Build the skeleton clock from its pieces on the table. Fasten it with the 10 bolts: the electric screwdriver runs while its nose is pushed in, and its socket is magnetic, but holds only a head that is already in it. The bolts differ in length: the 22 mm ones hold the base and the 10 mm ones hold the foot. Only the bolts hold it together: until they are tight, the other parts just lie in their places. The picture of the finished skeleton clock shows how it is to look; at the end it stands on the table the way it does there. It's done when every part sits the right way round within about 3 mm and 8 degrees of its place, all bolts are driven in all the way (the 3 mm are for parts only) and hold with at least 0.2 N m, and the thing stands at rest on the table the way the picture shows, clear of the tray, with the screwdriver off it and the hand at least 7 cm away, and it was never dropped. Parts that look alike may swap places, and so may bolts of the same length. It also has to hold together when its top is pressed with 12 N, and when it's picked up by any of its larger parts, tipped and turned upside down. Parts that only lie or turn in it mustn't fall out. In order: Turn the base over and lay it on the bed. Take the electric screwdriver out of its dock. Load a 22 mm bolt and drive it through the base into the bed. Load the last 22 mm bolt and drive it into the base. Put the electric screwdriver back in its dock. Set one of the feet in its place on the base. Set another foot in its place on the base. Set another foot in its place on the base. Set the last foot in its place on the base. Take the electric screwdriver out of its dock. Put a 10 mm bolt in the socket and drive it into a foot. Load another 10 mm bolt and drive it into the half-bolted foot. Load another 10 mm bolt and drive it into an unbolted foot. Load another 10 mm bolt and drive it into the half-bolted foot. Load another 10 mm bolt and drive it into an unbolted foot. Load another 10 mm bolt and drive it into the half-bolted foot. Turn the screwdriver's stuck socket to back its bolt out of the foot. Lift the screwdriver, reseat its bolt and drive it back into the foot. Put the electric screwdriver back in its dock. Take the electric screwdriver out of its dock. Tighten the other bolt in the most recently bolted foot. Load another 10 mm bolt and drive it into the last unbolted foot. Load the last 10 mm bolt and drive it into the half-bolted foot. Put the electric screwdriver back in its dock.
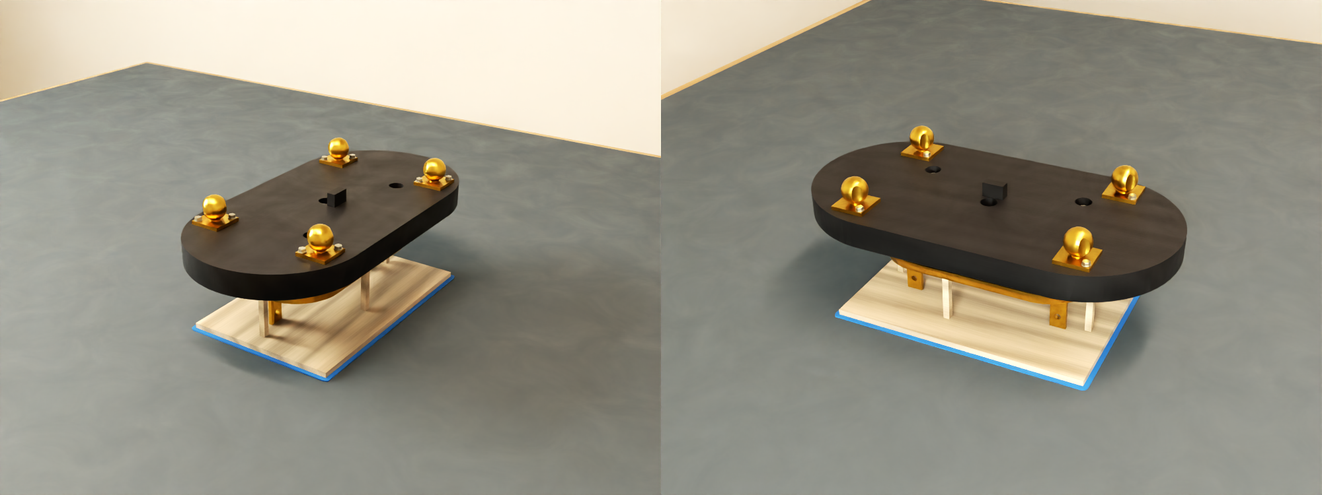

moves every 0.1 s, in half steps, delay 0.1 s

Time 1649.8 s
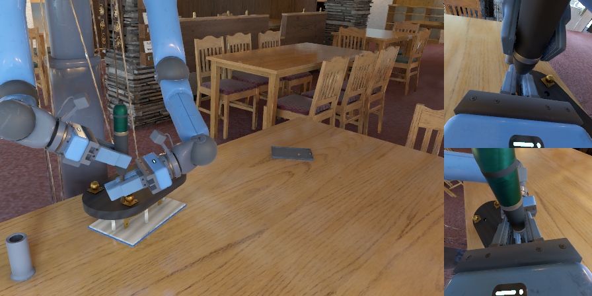C523 R451588453577550540545502411030e374570502 L441606449414527458456498590014e467560543

R497498494504500497500 L500500498504496497500
R493498493505500495500 L500500498504494497500
R491498495503500493500 L500500498501494496500
R494498501497500496500 L500500500498494498500
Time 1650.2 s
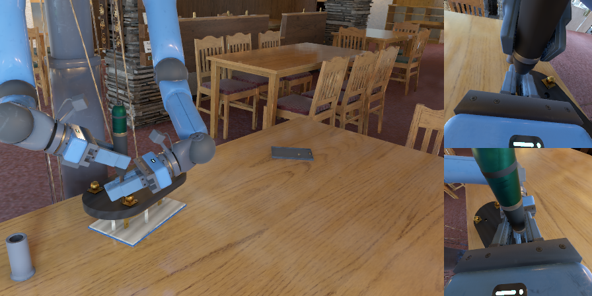C523 R451588452578547542545504411030e374569501 L441606448416530456452496588014e466561545

R499500506492500501500 L502498502494494503500
R501500508492500503500 L502498502494494503500
R503500506494500503500 L502498502496494503500
R500500500500500502500 L502498500500494502500
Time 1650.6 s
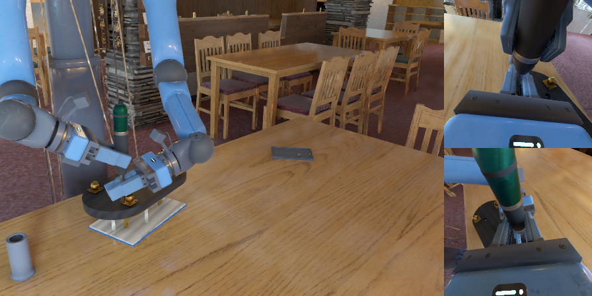C523 R451588453577550540545501411030e374570502 L441606448417528451449498586014e465563547

R497498496504500499500 L502498498504496499500
R495498495505500495500 L501500496504496497500
R493498495505500493500 L502498498501494496500
R494498501499500496500 L502498498498494498500
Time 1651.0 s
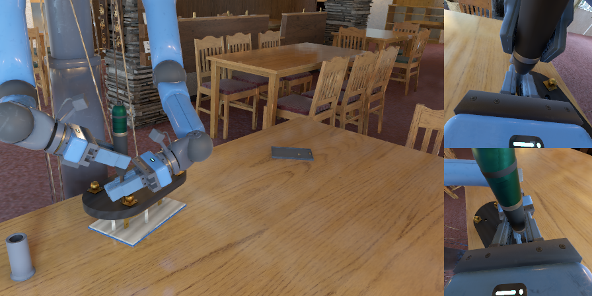C523 R451588452578547541545504411030e374570501 L441606448419530449446496584014e465563549

R499500506494500499500 L502496500494494501500
R501500508492500503500 L502496500494494503500
R503500506495500505500 L502496500497494505500
R500500502500500502500 L502496498500494502500
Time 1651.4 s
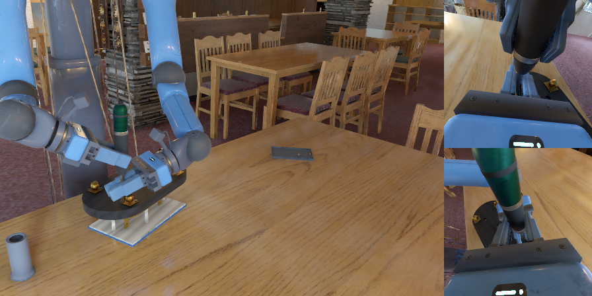C523 R451588453577550540545502411030e374570502 L442606448421527445443498582014e464565551

R495498497504498497500 L501498496504494497500
R493498495505498495500 L501498496503494495500
R493498497505500493500 L502498498502494498500
R496498501499500496500 L502496500498494498500
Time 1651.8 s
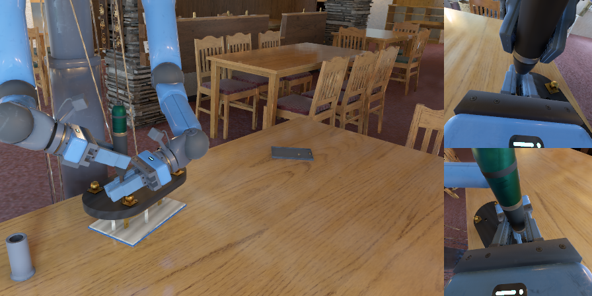C523 R451588453578547542546503411030e374570501 L442606447424530443439496579014e463566553

R499496506494500499500 L502496502494494501500
R503498508492500503500 L502496502494494503500
R505498505495500505500 L502496502496496503500
R502496500500500502500 L502498500500496502500
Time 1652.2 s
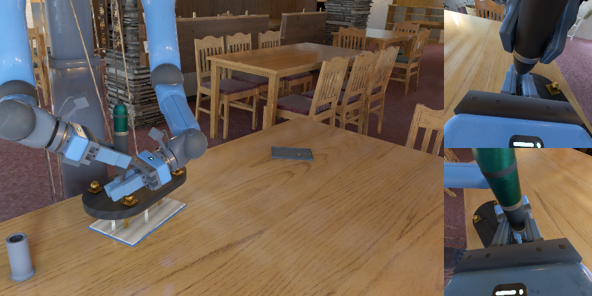C523 R451588453577550540545502411030e374570502 L442606447426527439436498577014e462567556

R497496494504500497500 L502500498504494497500
R493496495505500493500 L502500498503494495500
R493498497503500493500 L502500500501494496500
R496498503499500496500 L502498500498494498500
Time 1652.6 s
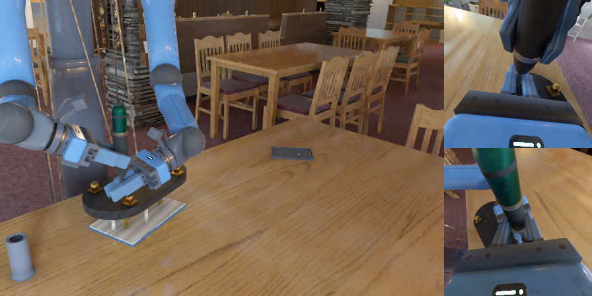C523 R451588452578547541545503411030e374570501 L442606447428530437433496574014e461567557

R499498506494500499500 L502496500494494501500
R503500508492500503500 L502496500494494503500
R503500506495500505500 L502496500497496505500
R500500500500500502500 L502498500500496502500
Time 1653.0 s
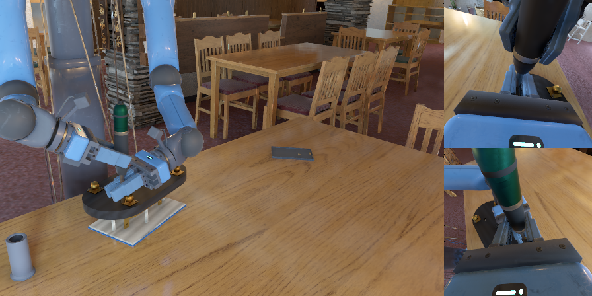C523 R451588453577550540545502411030e374570502 L443606447431527433430497571014e460568559

R495500495504500497500 L500500498504494497500
R493498495505500495500 L500500498503494495500
R493498497503500493500 L500498500502494498500
R496500503499500496500 L500498500498494498500
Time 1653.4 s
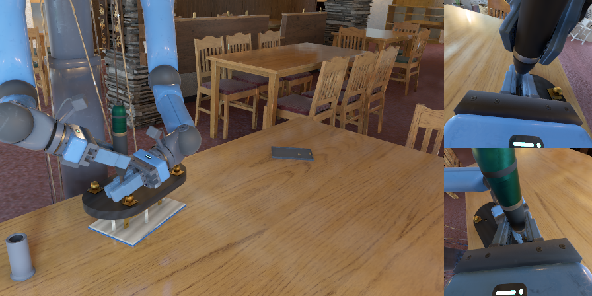C523 R451588453578547541545503411030e374570501 L443606446434530431427496569014e459569560

R499500506494500499500 L500496502494496501500
R501500508492500503500 L502496502494496503500
R503502506495500505500 L502496502497494505500
R500500500500500502500 L502498500500494502500
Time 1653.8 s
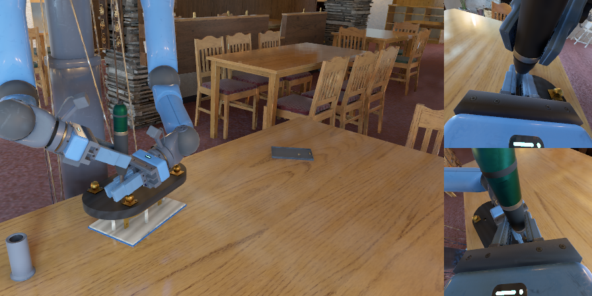C523 R451588453577550540545501411030e374570503 L443606446436527428425497566014e459570562

R497498496504500499500 L502498500504496499500
R495498495505500495500 L502498500504496497500
R493498497505500493500 L500498500501494496500
R496500503499500496500 L500498500498494498500
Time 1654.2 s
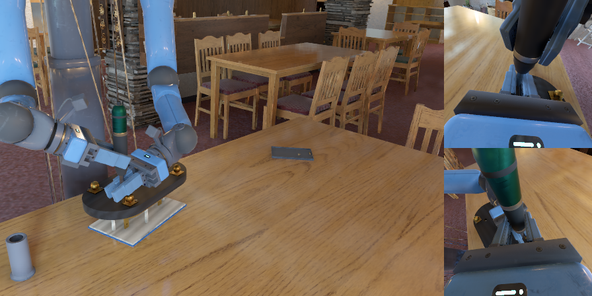C523 R451588452578547541545504411030e374570502 L443606446439530426422496563014e458570563

R501500508494500499500 L500496502494496501500
R503500508492500503500 L500496502494496503500
R505500505495500505500 L500496500498494502500
R502500500500498502500 L500498500502494500500
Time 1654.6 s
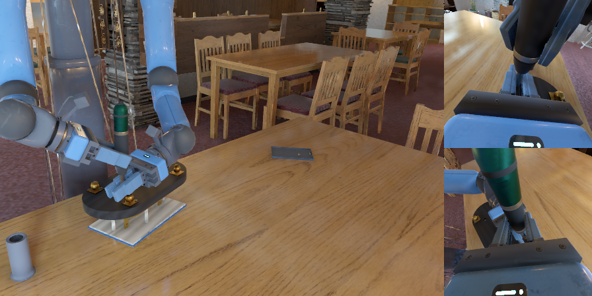C523 R451588453577550539545501411030e374570503 L444606446442527423420497560014e457571565

R497498496506498497500 L500500498504496497500
R495498495505500495500 L500500498503496495500
R493498497503500493500 L500500500501494496500
R496500503499500496500 L500498500498494498500
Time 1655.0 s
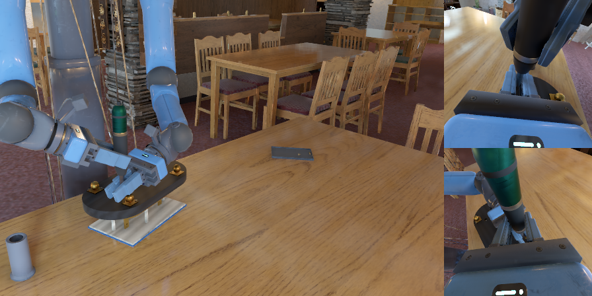C523 R451588453578548542546503411030e374569501 L444606445445530422418496557014e457571566

R499500508494500499500 L502498502494494501500
R502500510492500503500 L502496502494494503500
R503500506495500505500 L502498500496494503500
R500500500500500502500 L502498500500496502500
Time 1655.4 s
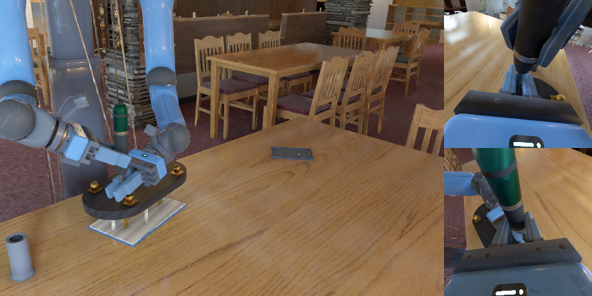C523 R451588453577550540545501411030e374570503 L444606446448527419415497553014e456572568

R497498496506500499500 L502500500504496499500
R493498495507500495500 L502500498504494497500
R491500497505500493500 L502498500501494496500
R494500503499500496500 L502498500498494498500
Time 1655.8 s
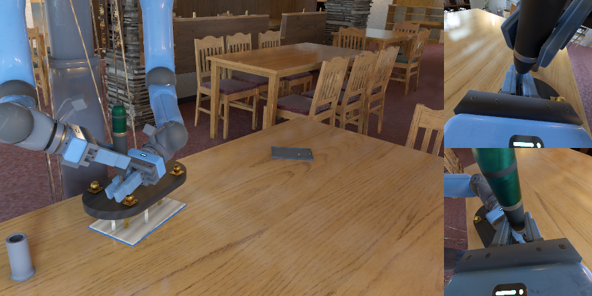C523 R451588453578547541545503411030e374570501 L444606445452530418413497550014e455572569

R499500506494500501500 L504498501496494501500
R503500508492500503500 L504496501496494503500
R503502504495500505500 L504498501498494502500
R502500498500498502500
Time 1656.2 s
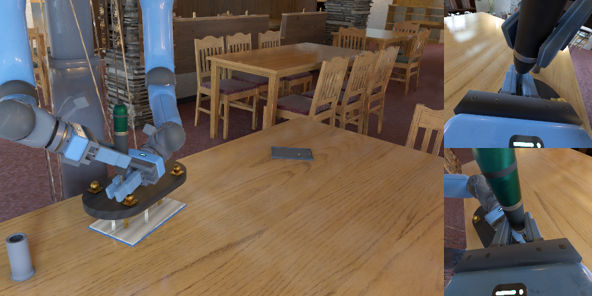C523 R451588453577550539545501411030e374570503 L445606445455527415411496546014e455572571

R499500494504498499500 L502498500504496499500
R497498494506500497500 L502500498502494498500
R497498496 L502500500500494498500
hold
